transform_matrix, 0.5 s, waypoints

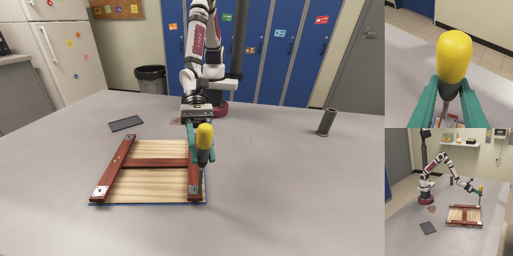R 563 87 164, 79 35 -50, 44 -90 6, 29. Camera 867 158 434, -81 -26 -52, -29 96 -2
matrix: 0.426 0.436 0.793 0.563 0.267 -0.898 0.350 0.087 0.864 0.063 -0.499 0.164; gripper: 0.029

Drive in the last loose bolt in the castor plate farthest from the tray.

matrix: 0.426 0.436 0.793 0.563 0.266 -0.898 0.351 0.089 0.865 0.062 -0.499 0.162; gripper: 0.000
